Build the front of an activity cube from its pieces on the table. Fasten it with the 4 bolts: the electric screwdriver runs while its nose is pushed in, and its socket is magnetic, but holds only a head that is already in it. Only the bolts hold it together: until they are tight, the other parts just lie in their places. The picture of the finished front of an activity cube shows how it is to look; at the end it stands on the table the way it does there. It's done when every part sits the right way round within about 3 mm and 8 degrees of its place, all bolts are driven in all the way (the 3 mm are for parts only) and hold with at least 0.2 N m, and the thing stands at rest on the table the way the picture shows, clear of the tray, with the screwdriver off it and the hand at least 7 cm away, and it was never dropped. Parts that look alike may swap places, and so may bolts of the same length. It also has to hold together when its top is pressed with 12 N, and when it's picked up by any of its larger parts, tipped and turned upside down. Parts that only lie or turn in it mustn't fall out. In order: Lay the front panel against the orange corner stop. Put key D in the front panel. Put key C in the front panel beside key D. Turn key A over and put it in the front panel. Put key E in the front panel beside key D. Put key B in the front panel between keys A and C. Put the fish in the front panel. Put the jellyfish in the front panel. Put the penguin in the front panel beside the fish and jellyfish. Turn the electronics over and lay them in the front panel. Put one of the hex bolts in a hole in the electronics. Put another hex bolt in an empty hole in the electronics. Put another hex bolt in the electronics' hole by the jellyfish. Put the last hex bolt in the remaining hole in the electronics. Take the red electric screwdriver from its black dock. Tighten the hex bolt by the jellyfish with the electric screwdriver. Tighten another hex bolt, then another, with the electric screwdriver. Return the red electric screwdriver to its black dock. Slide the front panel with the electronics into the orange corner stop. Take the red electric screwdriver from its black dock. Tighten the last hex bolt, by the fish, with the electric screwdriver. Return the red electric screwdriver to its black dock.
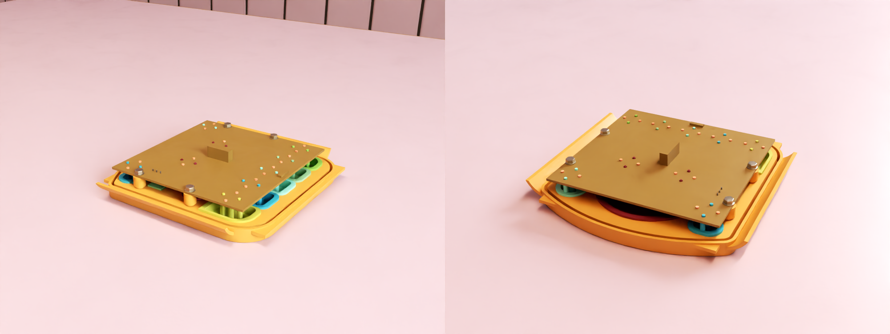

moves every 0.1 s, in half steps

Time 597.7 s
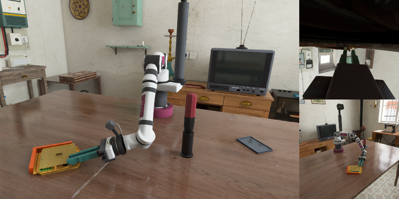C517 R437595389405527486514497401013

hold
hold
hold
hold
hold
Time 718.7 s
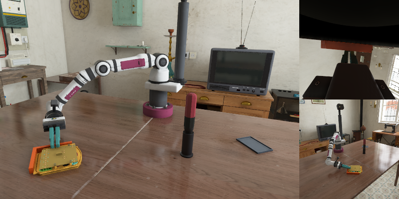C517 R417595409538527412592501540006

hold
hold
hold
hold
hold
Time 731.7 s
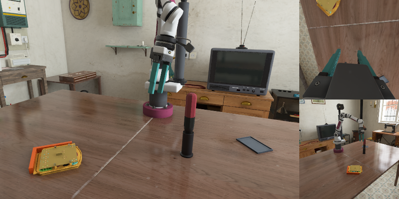C517 R506544412482598488548520585056

R596468507532486517500
R596476503531488514500
R586486500526490510500
R565498502519492507500
R540504503512496503500
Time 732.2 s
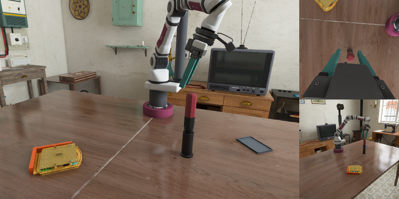C517 R531537413468594510537502593056

R519504502506498501500
hold
R502502501
hold
hold
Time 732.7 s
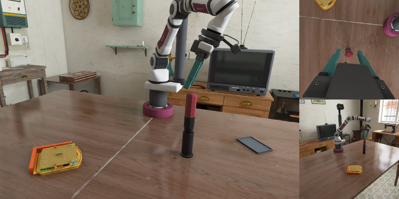C517 R533538413468594513536500593056

hold
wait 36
R501510498500502500500
R501522498500504500500
R500538500500512500500
R500550504500518500500
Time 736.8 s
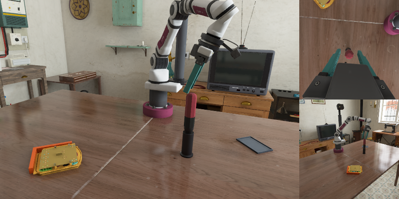C517 R533542413468594514540500592056

R505560504500516500500
R506564501500512500500
R504564500
R504562502
R504556502
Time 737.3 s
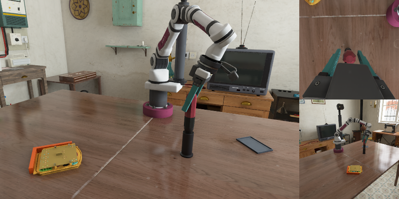C517 R534559414469594517548499588056

R502552501
R500540500
R500528500
R500514500
R500504500
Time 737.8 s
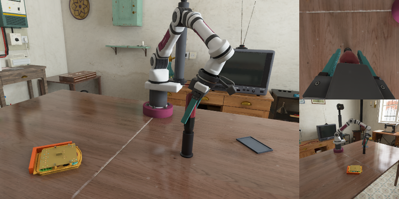C517 R534568414469594517548499588056

hold
hold
R500500500498500499460
R500500500500500500460
R500500500500500500460
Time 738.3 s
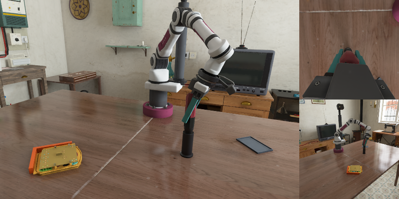C517 R534568414469594517548500588034

R500500500500500500461
hold
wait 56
R501496503
R501482503
R498462504
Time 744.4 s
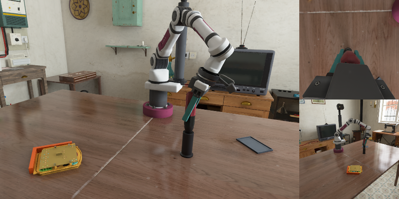C517 R534567414469594516548500588034

R497432501
R498408499
R497394501501498498500
R490392502501494498500
R458416500501484498500
